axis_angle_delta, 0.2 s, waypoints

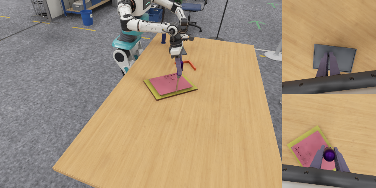R 555 -574 178, 26 1 -96, 0 -100 -1, 32. L 459 20 15, 0 -1 -100, -64 77 0, 6. Base. Camera 647 -1538 783, -26 72 -64, 94 34 0

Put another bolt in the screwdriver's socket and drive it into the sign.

right position: 0.0 0.0 -0.2; rotation: -0.35 0.93 0.10 0.4; gripper: 0.0
left position: 0.0 0.0 0.0; rotation: 0.58 -0.79 0.18 0.1; gripper: 1.2
base: 0.0 0.0 0.0
